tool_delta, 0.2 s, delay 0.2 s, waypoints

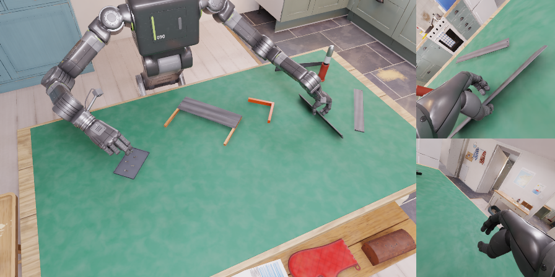R -284 824 650, 36 93 -2, 75 -31 -58, 24, tips 15 28 124, 23 66 125, 6 66 125, -10 40 66, -21 39 59. L 546 1048 1059, -4 100 -1, -96 -4 -27, 31, tips 15 -25 124, 25 -73 126, 6 -69 126, -10 -40 66, -21 -39 59. Base. Camera 1826, 0 76 65, 100 -1 0

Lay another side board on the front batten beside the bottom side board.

R500500500500500500499t500500500m500500500l500500500 L500499491500500500489t500495500i499509499m500506499r500500500l500500499 B500500501
